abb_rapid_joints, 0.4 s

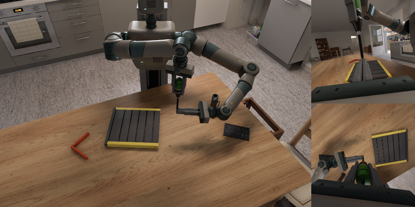R joints 114 -7 -85 69 -68 100 -81, 551 164 320, 0 0 -100, -34 -94 0, 37. L joints 65 63 -83 101 -1 53 -108, 550 172 169, 0 -100 4, -100 0 0, 2. Torso joints 578. Base. Camera 1431 92 1114, -70 -4 -71, -4 100 -2
T_ROB_R: MoveAbsJ [114.4,-6.7,-84.9,69.2,-67.9,99.6,-81.1], vmax, fine, tool0;
T_ROB_R: g_MoveTo 36.7;
T_ROB_L: MoveAbsJ [65.3,63.3,-83.0,101.3,-1.3,52.9,-107.8], vmax, fine, tool0;
T_ROB_L: g_MoveTo 1.7;
Set_torso [577.6];
Set_base [0.0,0.0,0.0];

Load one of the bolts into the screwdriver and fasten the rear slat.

T_ROB_R: MoveAbsJ [114.2,-6.6,-85.1,69.5,-68.0,99.4,-80.9], vmax, fine, tool0;
T_ROB_R: g_MoveTo 26.7;
T_ROB_L: MoveAbsJ [66.1,63.5,-83.7,101.7,-0.4,52.8,-108.2], vmax, fine, tool0;
T_ROB_L: g_MoveTo 0.3;
Set_torso [579.0];
